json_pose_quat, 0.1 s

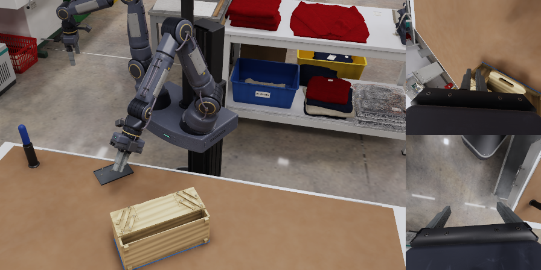R 234 -488 312, 0 0 -100, 71 71 0, 110. L 539 186 221, 61 7 -79, -77 28 -57, 10. Base. Camera 1134 1082 1186, -60 -51 -62, -66 75 2
{"right": {"position": [0.234, -0.488, 0.312], "rotation": [0.001, -0.384, -0.923, -0.001], "gripper": 0.110}, "left": {"position": [0.539, 0.186, 0.221], "rotation": [0.278, -0.574, 0.752, -0.166], "gripper": 0.010}, "base": [0.000, 0.000, 0.000]}

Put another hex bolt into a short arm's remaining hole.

{"left": {"position": [0.523, 0.145, 0.210], "rotation": [0.256, -0.666, 0.667, -0.213], "gripper": 0.009}}
